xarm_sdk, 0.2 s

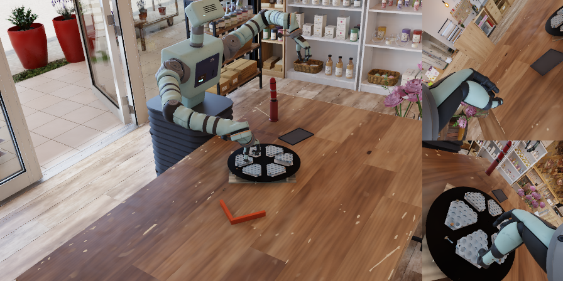R 570 -303 86, -2 3 -100, 4 100 3, 38, tips 13 4 98, 13 74 100, 5 37 63. L 469 332 295, 0 0 -100, -98 18 0, 10, tips 13 -27 105, 18 -51 105, 3 -50 105. Base. Camera 1396 -1573 1007, -55 68 -48, 80 60 -7
right.set_servo_cartesian([570.3, -302.5, 86.3, 178.4, -1.1, 177.9])
right.set_gripper_position(406)
right.move_thumb(12.7, 4.4, 98.4)
right.move_index(12.9, 74.3, 99.9)
right.move_middle(5.2, 36.7, 62.6)
left.set_servo_cartesian([469.3, 332.1, 295.2, 180.0, 0.3, -100.2])
left.set_gripper_position(109)
left.move_thumb(12.9, -27.5, 104.9)
left.move_index(17.9, -50.6, 105.3)
left.move_middle(3.4, -50.3, 105.1)
base.move(0.0, 0.0, 0.0)

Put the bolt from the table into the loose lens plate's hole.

right.set_servo_cartesian([566.7, -296.6, 87.8, 177.4, -2.6, 169.4])
right.set_gripper_position(268)
right.move_thumb(13.7, 15.4, 90.4)
right.move_index(13.9, 64.3, 90.9)
right.move_middle(5.3, 36.5, 63.1)
left.set_servo_cartesian([468.9, 332.0, 295.4, 180.0, 0.2, -100.2])
left.set_gripper_position(108)
left.move_thumb(12.8, -27.6, 104.9)
left.move_index(18.1, -51.0, 105.0)
left.move_middle(3.4, -50.4, 105.2)
base.move(0.0, 0.1, 0.0)
